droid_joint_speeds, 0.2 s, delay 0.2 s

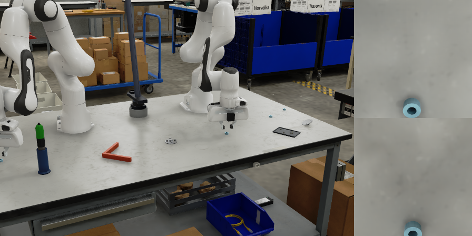R joints -58 20 1 147 -2 13 -26, 301 -732 40, 0 0 -100, -50 -87 0, 32. L joints 7 16 3 155 -6 9 0, 449 288 42, 0 0 -100, 25 97 0, 32. Camera 1992 -767 749, -84 42 -34, 45 89 1

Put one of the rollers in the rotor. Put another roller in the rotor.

[0.02, 0.13, -0.01, -0.03, 0.00, -0.10, 0.01, 0.60, 0.04, 0.16, -0.04, -0.04, -0.03, -0.12, 0.02, 0.60]
